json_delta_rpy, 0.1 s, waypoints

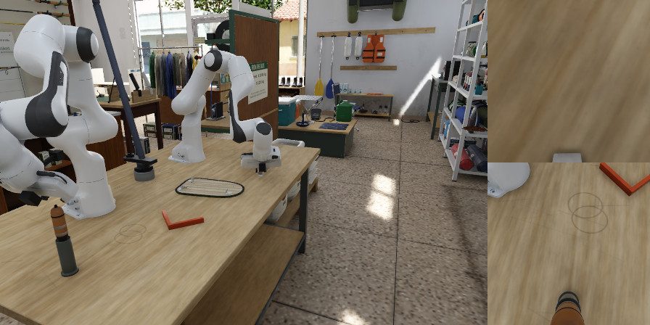R 315 -692 240, -10 57 -82, 98 18 0, 56. L 535 256 30, -22 41 -88, 88 48 0, 33. Camera 1134 -1221 605, -40 86 -32, 91 42 -2

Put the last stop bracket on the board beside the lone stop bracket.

{"right": {"position": {"x": -0.1, "y": -0.2, "z": 0.2}}, "left": {"position": {"x": -0.5, "y": -0.7, "z": -11.7}, "rotation": {"roll": -0.1, "pitch": 0.2, "yaw": 0.2}}}
